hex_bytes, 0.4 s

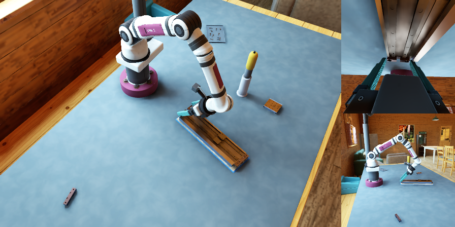R 69 911 719, -43 75 50, -76 0 -65, 69. Camera 946, 0 80 61, 100 0 0

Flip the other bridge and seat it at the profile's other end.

74590F7187E28417B723C
